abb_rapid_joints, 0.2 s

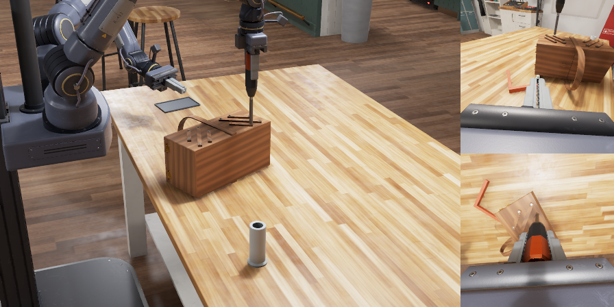R joints -8 37 -7 72 -16 72 7, 560 -228 1075, 0 0 -100, 0 -100 0, 32. L joints 48 58 23 118 82 42 -3, 446 117 922, 49 -84 -23, -87 -50 -1, 2. Torso joints 581. Base. Camera -82 -1859 1673, 30 85 -44, 94 -34 -1
T_ROB_R: MoveAbsJ [-8.0,37.4,-7.4,72.0,-16.3,72.3,7.5], vmax, fine, tool0;
T_ROB_R: g_MoveTo 31.6;
T_ROB_L: MoveAbsJ [48.0,57.8,22.7,118.2,81.6,41.7,-2.6], vmax, fine, tool0;
T_ROB_L: g_MoveTo 1.8;
Set_torso [580.9];
Set_base [0.0,0.0,0.0];

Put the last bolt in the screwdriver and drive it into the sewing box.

T_ROB_R: MoveAbsJ [-7.9,37.5,-7.4,72.9,-16.3,71.3,7.6], vmax, fine, tool0;
T_ROB_R: g_MoveTo 0.7;
T_ROB_L: MoveAbsJ [48.4,59.9,25.1,121.1,86.0,42.0,-7.8], vmax, fine, tool0;
T_ROB_L: g_MoveTo 0.0;
Set_base [0.0,-0.1,0.0];
